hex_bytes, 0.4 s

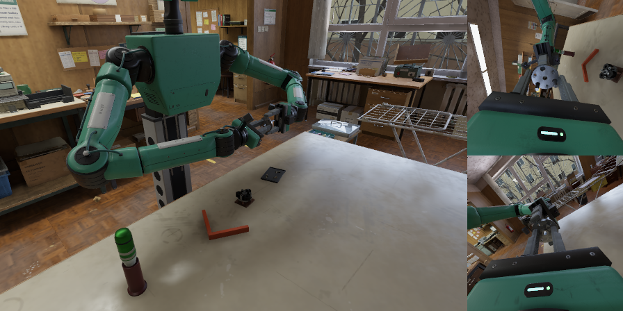R 104 326 896, 69 -1 72, 67 39 -64, 26. L 119 326 913, -69 0 -72, 0 100 0, 56. Base. Camera 602, -1 45 89, 100 2 0

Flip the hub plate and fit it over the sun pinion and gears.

8047FE800800800800FFF80080080080080080093E800800800
